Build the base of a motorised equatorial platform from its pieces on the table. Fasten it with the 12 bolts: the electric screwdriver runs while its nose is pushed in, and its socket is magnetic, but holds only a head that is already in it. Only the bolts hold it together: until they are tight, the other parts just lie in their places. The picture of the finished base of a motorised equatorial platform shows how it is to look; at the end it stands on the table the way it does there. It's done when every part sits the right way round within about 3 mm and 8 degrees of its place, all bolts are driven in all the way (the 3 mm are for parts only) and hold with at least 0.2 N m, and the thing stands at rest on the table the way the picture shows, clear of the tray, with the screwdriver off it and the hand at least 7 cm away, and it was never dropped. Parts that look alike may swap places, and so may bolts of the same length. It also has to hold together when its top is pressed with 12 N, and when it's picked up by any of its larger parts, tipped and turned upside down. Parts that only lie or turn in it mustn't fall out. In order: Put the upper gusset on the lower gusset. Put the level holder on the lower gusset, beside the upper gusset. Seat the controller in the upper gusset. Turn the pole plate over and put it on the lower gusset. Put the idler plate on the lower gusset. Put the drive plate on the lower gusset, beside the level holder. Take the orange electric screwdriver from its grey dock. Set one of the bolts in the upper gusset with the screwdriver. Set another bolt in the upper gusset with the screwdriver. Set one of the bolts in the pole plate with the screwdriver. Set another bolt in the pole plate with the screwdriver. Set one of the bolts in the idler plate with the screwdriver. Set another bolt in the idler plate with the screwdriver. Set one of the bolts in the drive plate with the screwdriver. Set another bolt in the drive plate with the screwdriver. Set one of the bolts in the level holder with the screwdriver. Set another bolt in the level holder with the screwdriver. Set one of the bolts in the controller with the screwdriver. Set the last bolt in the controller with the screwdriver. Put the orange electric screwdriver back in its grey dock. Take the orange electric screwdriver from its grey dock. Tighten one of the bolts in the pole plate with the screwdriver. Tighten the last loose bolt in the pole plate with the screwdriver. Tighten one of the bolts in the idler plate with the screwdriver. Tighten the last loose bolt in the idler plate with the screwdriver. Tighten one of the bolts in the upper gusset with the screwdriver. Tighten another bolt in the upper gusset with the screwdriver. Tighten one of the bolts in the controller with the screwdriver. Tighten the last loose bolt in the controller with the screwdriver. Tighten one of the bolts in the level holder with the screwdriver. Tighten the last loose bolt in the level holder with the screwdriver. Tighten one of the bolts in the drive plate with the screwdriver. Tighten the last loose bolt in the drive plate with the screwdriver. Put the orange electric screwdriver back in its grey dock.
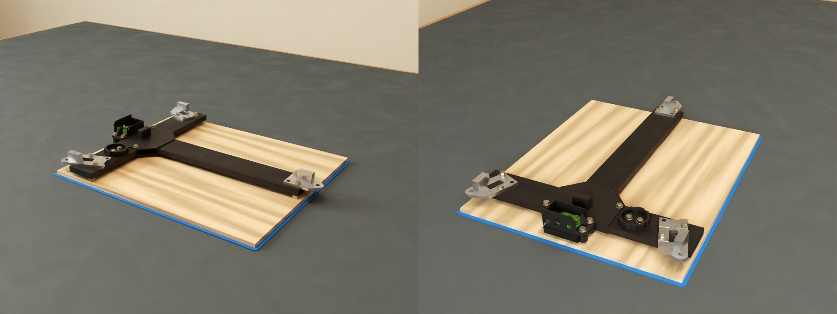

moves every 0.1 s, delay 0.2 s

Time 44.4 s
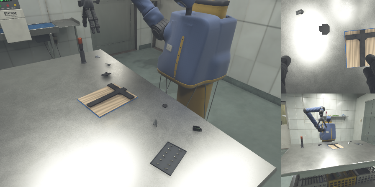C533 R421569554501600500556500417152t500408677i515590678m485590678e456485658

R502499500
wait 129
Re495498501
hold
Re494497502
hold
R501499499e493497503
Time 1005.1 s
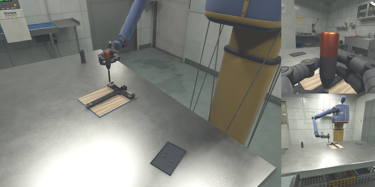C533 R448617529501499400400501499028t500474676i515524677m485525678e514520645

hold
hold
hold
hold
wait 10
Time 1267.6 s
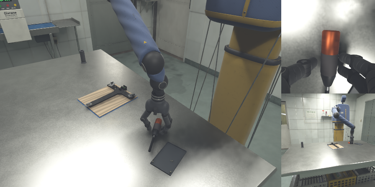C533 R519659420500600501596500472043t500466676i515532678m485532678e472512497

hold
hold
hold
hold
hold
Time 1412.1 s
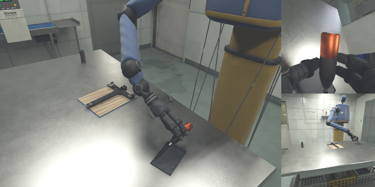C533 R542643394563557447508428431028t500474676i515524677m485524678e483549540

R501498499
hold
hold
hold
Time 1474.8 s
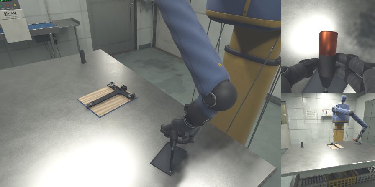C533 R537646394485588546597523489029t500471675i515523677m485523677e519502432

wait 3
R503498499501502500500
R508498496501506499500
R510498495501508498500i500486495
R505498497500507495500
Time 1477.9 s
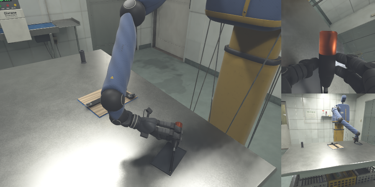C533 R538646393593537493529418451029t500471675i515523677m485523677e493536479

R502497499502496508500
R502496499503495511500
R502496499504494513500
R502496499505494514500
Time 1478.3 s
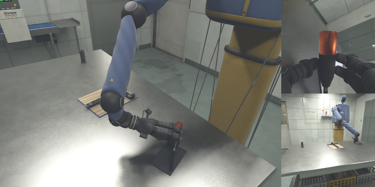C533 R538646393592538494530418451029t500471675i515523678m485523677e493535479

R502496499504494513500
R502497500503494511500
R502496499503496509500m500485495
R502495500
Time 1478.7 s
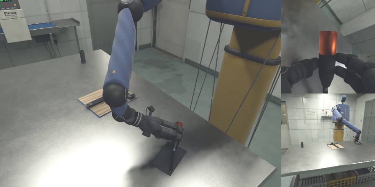C533 R538646393584555504549429450029t500471675i515523678m485523677e490529476

R502494502
R500493505e496494500
R498492508i500485495
R496494511
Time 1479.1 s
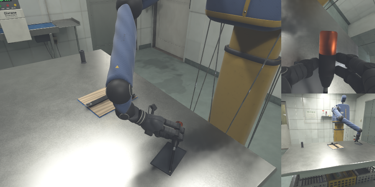C533 R538645394580559507554433450029t500471675i515523678m485523677e489527477

R497496512
R498496509
R499497506
hold
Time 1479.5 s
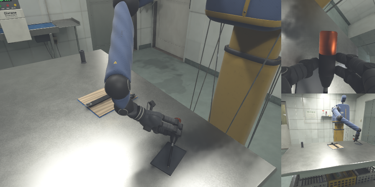C533 R536643398580559507554433450029t500471675i515523678m485523677e485525483

hold
R501498500
hold
hold
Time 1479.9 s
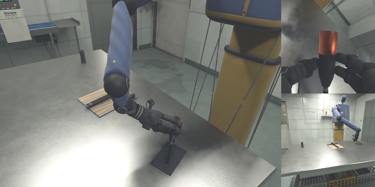C533 R536643399580559507554433450029t500471675i515523678m485523677e484525483

hold
hold
hold
hold
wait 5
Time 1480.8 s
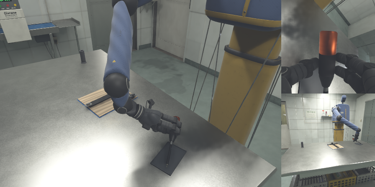C533 R536643399580559507554433450029t500471675i515523678m485523677e484525483

hold
hold
hold
hold
Rm500486496
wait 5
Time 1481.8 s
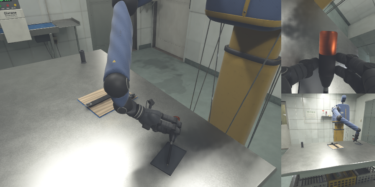C533 R536643399580559507554433450029t500471675i515523678m485523678e484525483

Rm500485495
hold
hold
hold
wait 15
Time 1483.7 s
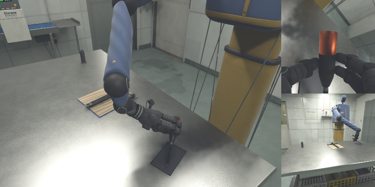C533 R536643399580559507554433450029t500471675i515523678m485523678e484525483

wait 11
R502497500
R501494500
R501489500
R501483501
R500479503500501501500
R496476508501503501500
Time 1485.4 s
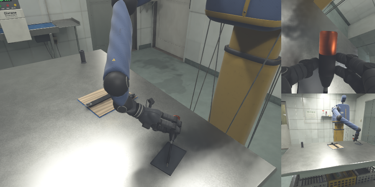C533 R536640399580559507554433450029t500471675i515523678m485523678e482523485

R493476514502506501500
R489480522503510503500
R486484528503514504500
R483487533504517503500
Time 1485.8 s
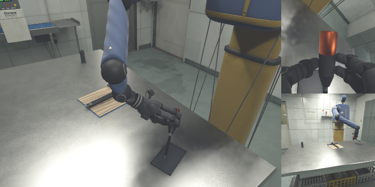C533 R534632403579561504553435446029t500471675i515523678m485523678e477521495

R481491535504519503500e486504573
R481492536503520503500
R481492537503520502500
R480493537502521500500
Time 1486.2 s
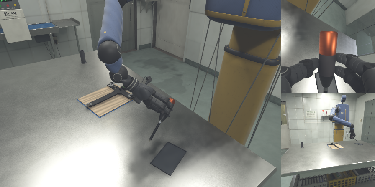C533 R526627416574566489542441431029t500471675i515523678m485523678e469522525

R481493536501521499500
R481492537501521498500e508497573
R482491537501520497500
R482492536500520496500
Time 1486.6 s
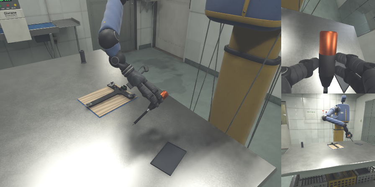C533 R517624431567568469519445419029t500471675i515523678m485523678e469524560

R482494536499520495500
R481494537499520494500
R481494537498520493500
R481494537497519492500e523488556
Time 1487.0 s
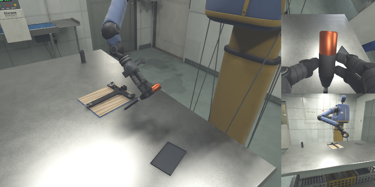C533 R507621449557564449487446417029t500471675i515523678m485523678e478520596

R481494537497519491500
R481493537496519490500
R481493536495518489500
R481494536495517488500
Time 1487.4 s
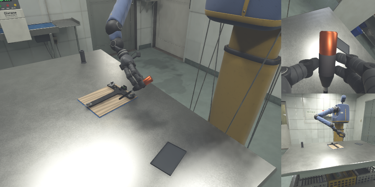C533 R499619463548557434460447425029t500471675i515523678m485523678e486516614

R482494535494516487500
R482494535493515487500e519487528
R481494536493515486500
R480493535493514485500
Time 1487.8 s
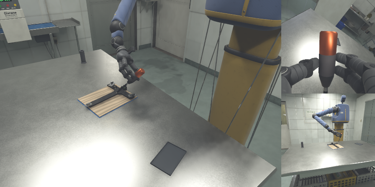C533 R489616480537543417431453445029t500471675i515523678m485523678e498509634

R483493535492513485500
R483493535491512484500
R482494535491511484500
R481495535490510483500
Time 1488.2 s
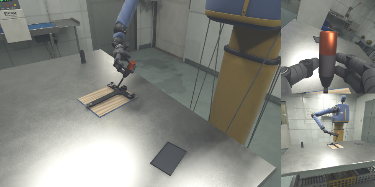C533 R480613494528528408415464463029t500471675i515523678m485523678e503506641

R482496533490509483500
R483498532490508484500
R486501528491507486500t500519494e514526500
R489506521493505489500
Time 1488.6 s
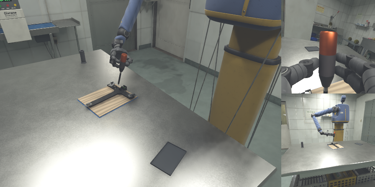C533 R471611510519510402403484479029t500472675i515523678m485523678e510508646

R493510513494503492500
R497512506496502495500
R500511501498502498500
R501507499
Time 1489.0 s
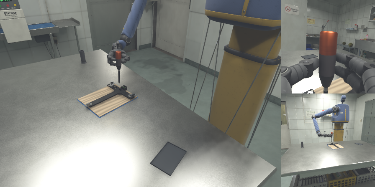C533 R465614521513496401401500487029t500472676i515523678m485523678e515519646

R501504499
hold
hold
hold
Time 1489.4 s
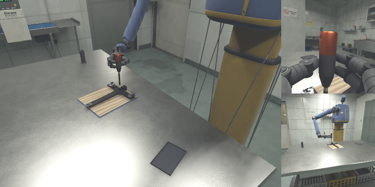C533 R465618521511495401401501489029t500472676i515523678m485523678e517523645

hold
hold
hold
hold
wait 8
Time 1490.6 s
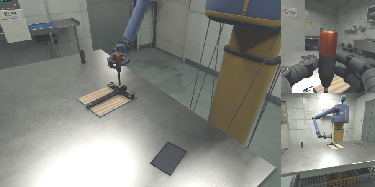C533 R465618521511495401401501489029t500472676i515523678m485523678e516523645

R502498499
R504499499
R505501500
R505501500
R504501500
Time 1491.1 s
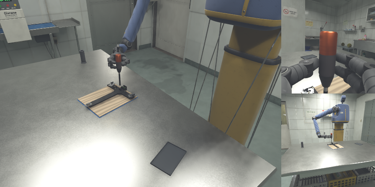C533 R466618521511495401401501489029t500472676i515523678m485523678e517523645

hold
R502500500
R501500500
R501501500m500484494
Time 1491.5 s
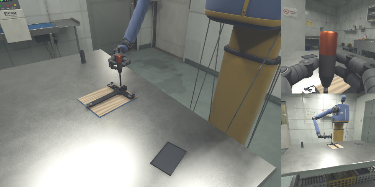C533 R467619521511495401401501489029t500472676i515523678m485523678e517523645

R501500499
R502500499
R502500499
R501500499
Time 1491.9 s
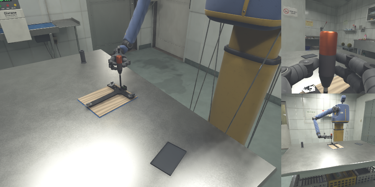C533 R466620521511495401401501489029t500472676i515523678m485523678e517524644

R501500499
R501500499
R501500500
R502500500
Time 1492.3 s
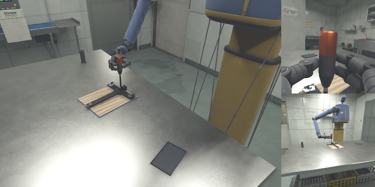C533 R467621520511495401401501489029t500472676i515523678m485523678e517525644

R502500500
R501498500
R501496500
hold
hold
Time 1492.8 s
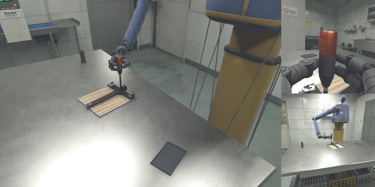C533 R466621521511495401401501489029t500472676i515523678m485523678e517525644

R502498499
hold
hold
hold
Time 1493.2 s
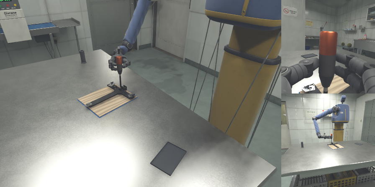C533 R467621521511495401401501489029t500472676i515523678m485523678e517525644

hold
R501500500
R501502500
R502503500
hold
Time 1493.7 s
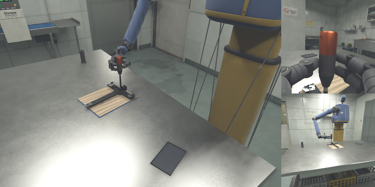C533 R466622521511495401401501489029t500472676i515523678m485523678e517526644

hold
R502501500
hold
R502501500
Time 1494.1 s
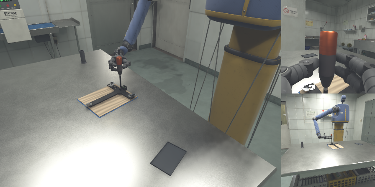C533 R466622521511495401401501489029t500472676i515523678m485523678e518527643

hold
hold
hold
hold
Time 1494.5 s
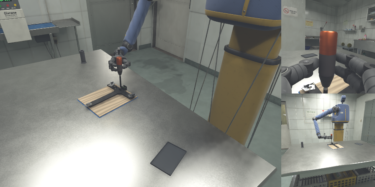C533 R466622520511495401401501489029t500472676i515523678m485523678e518527643

R502501500
hold
hold
hold
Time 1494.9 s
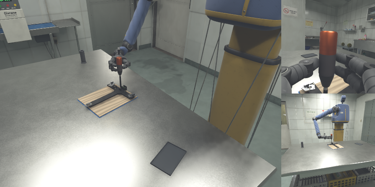C533 R466623520511495401401501489029t500472676i515523678m485523678e518527643

hold
Re529519510
hold
R503498503
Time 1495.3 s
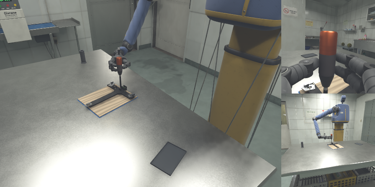C533 R466623520511495401401500489029t500472676i515523678m485523678e518527643

R502495502
R501492499
R503489498
R504487497
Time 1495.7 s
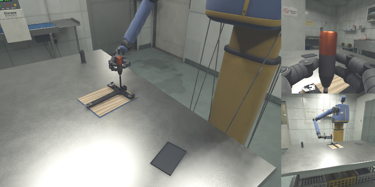C533 R467621520511495401401501489029t500471676i515523678m485523678e525529647

R505489497
R504492498
hold
R501498500
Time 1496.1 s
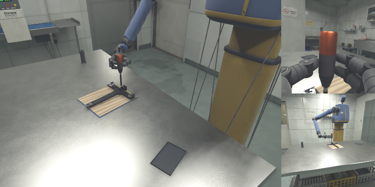C533 R468618519511495401401501489029t500471676i515523678m485523678e525527648

hold
hold
hold
hold
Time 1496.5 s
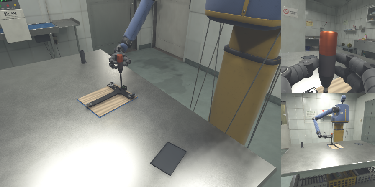C533 R468618519511495401401501489029t500471676i515523678m485523678e525526648

hold
hold
hold
hold
hold
hold
hold
hold
hold
hold
hold
hold
hold
hold
hold
hold
hold
hold
hold
Rm500485495
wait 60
R501495499
R501490499
R502488499
R502488500
R502491500
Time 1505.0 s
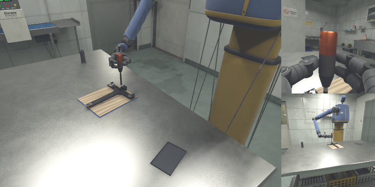C533 R467615519511495401401501489029t500471676i515523678m485523678e524524649

hold
hold
hold
hold
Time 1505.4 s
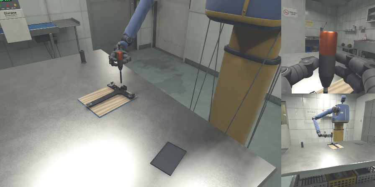C533 R468613519511495401401501489029t500471676i515523678m485523678e524523650

hold
B500499500
B500496500
B500493500
B500490500
B500487500
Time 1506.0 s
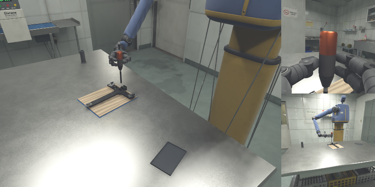C533 R467613520511495401401501489029t500471676i515523678m485523678e523523651

B500484500
B500482500
B500479499
B500476499
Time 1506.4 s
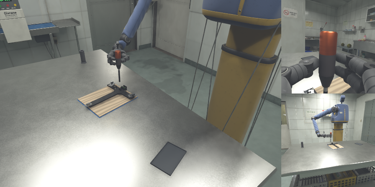C533 R464613525511495401401501489029t500471676i515523678m485523678e521523655

B500473500
B499470500
B499468499
B500467499
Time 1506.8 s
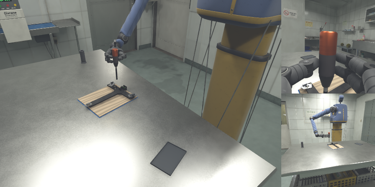C533 R458613535511495401401501489029t500471676i515523678m485523678e513523667

B500465500
B500463500
B500461500
B500460499
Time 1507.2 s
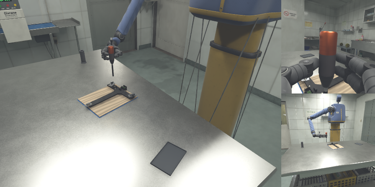C533 R449613547511495401401501489029t500471676i515523678m485523678e505523680

R501498500 B500459499
B500457499
B500457500
B500457500
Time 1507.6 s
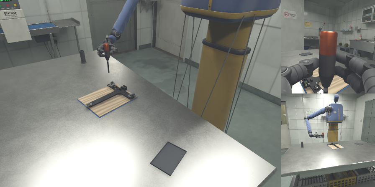C533 R439613562511495401401501489029t500471676i515523678m485523678e495523695

B499456499
B499457499
B500457500
B500457500
